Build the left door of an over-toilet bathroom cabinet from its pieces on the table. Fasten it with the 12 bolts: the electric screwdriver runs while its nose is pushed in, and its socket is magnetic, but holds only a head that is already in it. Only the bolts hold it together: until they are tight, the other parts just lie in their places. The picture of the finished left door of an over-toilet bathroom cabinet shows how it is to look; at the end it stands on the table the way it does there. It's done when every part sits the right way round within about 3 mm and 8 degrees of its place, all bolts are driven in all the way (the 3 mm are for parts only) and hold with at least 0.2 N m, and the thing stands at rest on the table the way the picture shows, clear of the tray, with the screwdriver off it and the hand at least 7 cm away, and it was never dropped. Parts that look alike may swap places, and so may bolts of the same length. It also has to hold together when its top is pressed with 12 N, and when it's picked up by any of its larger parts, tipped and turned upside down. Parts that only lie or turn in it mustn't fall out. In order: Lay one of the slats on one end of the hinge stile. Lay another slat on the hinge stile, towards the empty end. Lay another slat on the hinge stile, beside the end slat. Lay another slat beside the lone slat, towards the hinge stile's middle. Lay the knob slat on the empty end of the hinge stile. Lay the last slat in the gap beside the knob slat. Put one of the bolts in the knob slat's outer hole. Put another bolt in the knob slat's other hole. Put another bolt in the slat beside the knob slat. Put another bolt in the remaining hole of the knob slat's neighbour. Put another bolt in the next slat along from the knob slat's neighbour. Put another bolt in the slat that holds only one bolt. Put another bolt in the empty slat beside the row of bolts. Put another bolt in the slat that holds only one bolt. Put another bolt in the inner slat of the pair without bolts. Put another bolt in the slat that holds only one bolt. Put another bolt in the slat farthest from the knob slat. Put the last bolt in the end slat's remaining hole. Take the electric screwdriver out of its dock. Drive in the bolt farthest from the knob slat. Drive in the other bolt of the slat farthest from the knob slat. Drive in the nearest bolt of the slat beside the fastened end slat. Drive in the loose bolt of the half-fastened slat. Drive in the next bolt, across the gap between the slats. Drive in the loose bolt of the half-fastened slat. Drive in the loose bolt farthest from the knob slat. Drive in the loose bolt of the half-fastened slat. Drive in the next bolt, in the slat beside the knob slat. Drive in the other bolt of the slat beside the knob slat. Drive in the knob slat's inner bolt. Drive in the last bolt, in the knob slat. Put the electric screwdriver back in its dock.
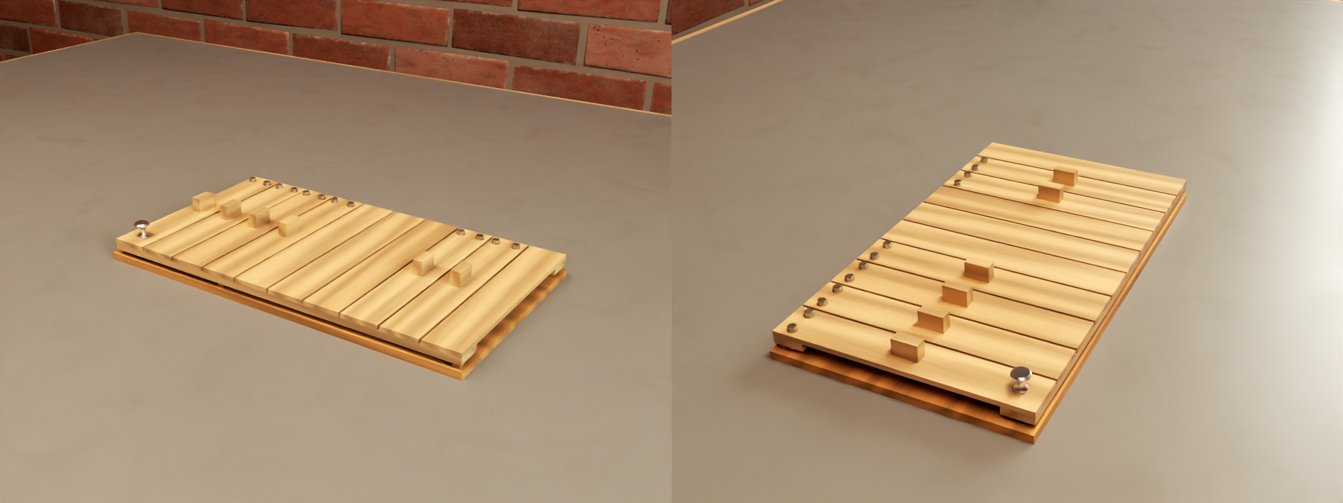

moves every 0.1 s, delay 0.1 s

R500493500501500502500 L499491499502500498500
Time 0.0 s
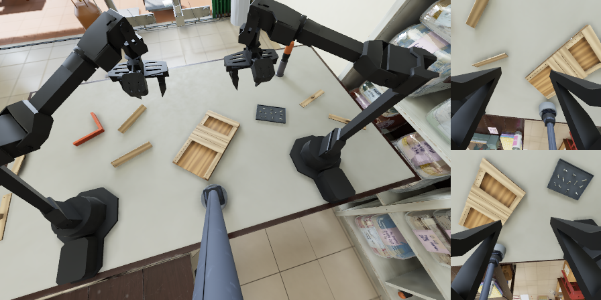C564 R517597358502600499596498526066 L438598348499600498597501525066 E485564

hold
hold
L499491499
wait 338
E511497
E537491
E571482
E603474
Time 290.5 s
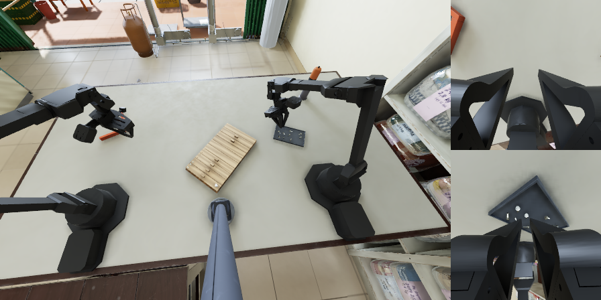C560 R572655373534580451580502560011 L406629341507600502593494465034 E494560

hold
R501498503
hold
hold
hold
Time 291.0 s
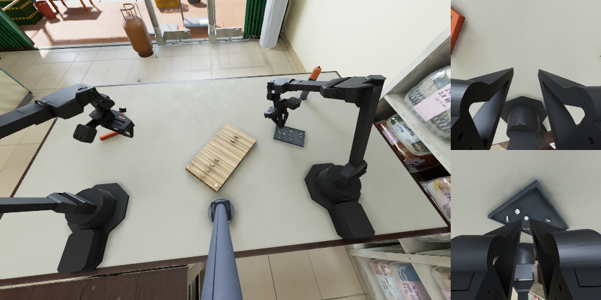C560 R572656373534580451580502560011 L406629341507600502593494465034 E494560

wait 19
R503496499502502501500
R506496494503503501500
R509497490503504502500
R508498491504504502500
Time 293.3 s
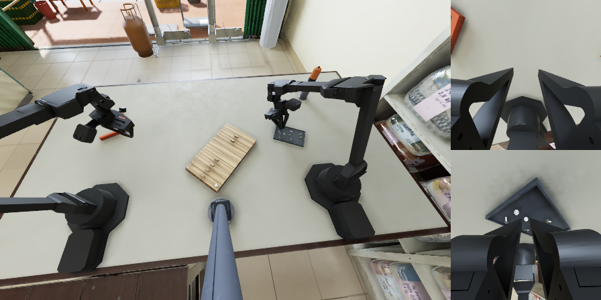C560 R573658371534580450581502559011 L406629341507600502593494465034 E494560

R506502494503504501500
R504507496501503500500
R502507498
R501505500
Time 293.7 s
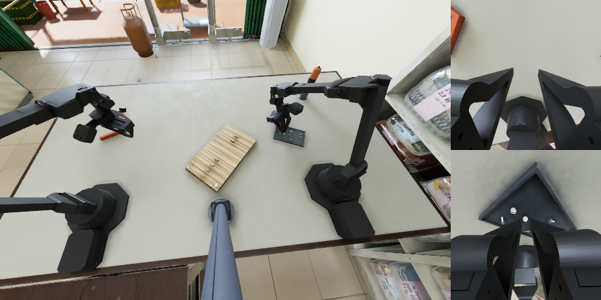C560 R575660369533580450582502557011 L406629341507600502593494465034 E494560

R501503501
hold
R501499501501501500489
hold
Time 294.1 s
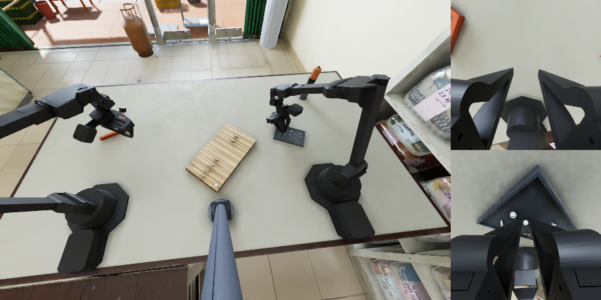C560 R575661368533580450582502557011 L406629341507600502593494465034 E494560

R500499501
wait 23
R499496501
R499490503502501501500
R498485504503501501500
R498481504503501502500
R498477505
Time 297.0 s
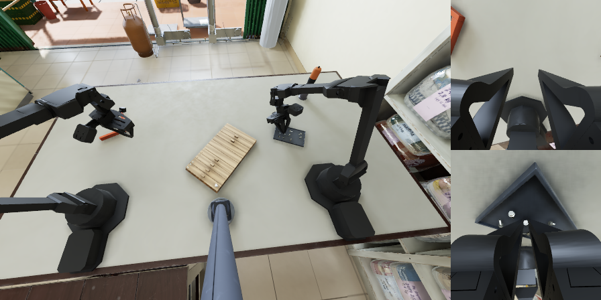C560 R575661368533580450582502557006 L406629341507600502593494465034 E494560

R498473505
R494469504504498503500
R486465501505494505500
R471465497507488508500
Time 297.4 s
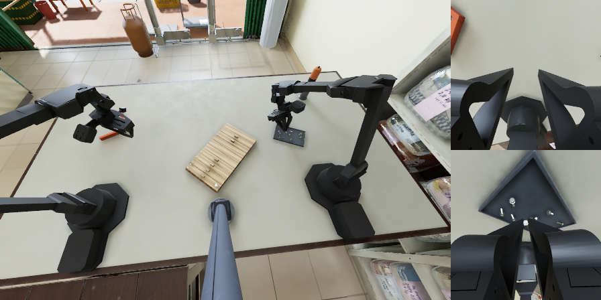C560 R575656368533580450582502557006 L406629341507600502593494465034 E494560

R452471490509480512500
R437477484510474516500
R429483481511471518500
R427485480511471520500
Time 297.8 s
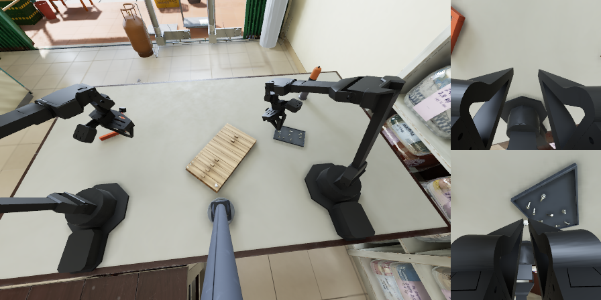C560 R563650364533586461569506572006 L406629341507600502593494465034 E494560

R426486480511472520500
R427487480509473521500
R426491479508474520500
R426493478506475520500
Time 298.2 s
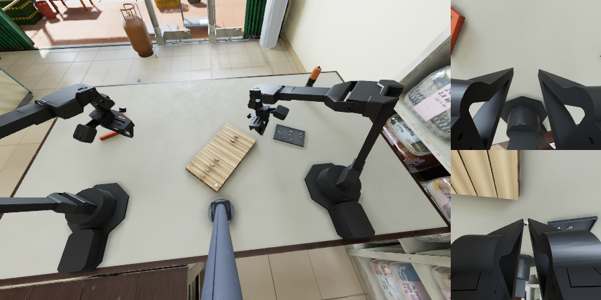C560 R541649357526594478542510590006 L406629341507600502593494465034 E494560

R425494478506476520500
R424494477505477520500
R424492477505478520500
R424491477505479520500
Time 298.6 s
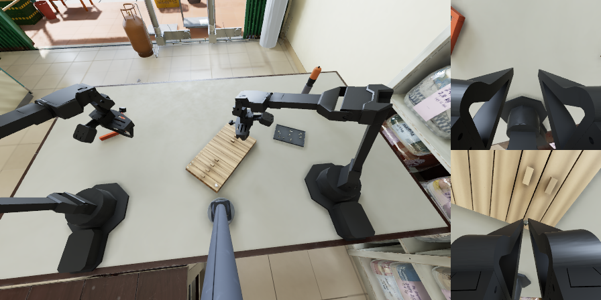C560 R520649350512599488516510598006 L406629341507600502593494465034 E494560

R424491477504480520500
R424490476504480521500
R424489476504481521500
R425488475503482521500
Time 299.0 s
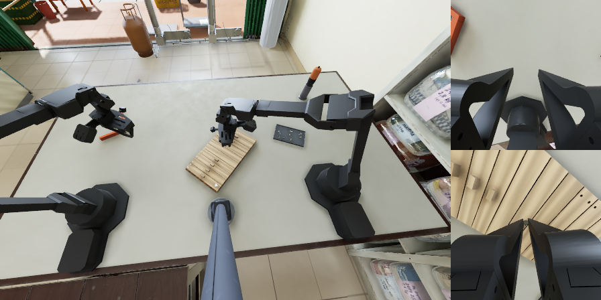C560 R498649343495600492492508599006 L406629341507600502593494465034 E494560

R425489474503483521500
R429491474503485520500
R436495475503487518500
R449499479502490515500
